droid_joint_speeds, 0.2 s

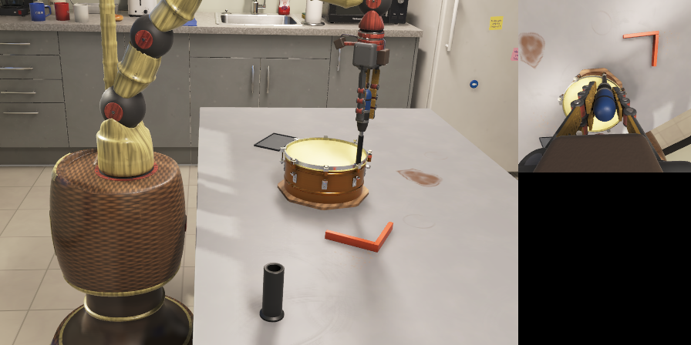R joints 18 25 8 68 0 79 17, 666 -209 266, 0 0 -100, -58 -82 0, 30. Torso joints 45. Base. Camera 264 -1623 694, 9 92 -39, 100 -8 3

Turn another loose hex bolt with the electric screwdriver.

[0.00, 0.00, -0.01, -0.01, 0.00, 0.01, 0.00, 1.00, 0.000, 0.000, 0.000, 0.00]
